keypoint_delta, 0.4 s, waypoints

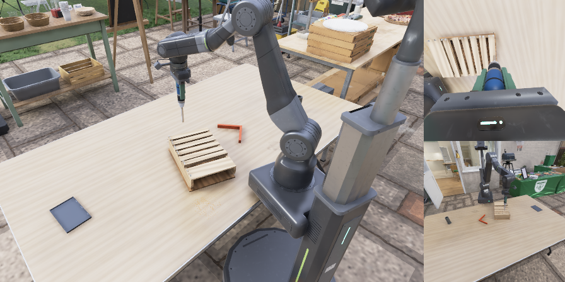R -135 595 1110, 0 100 0, -42 0 91, 32. Base. Camera 1645, 0 61 79, 100 0 0

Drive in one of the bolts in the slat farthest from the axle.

R441528467484500528510499470
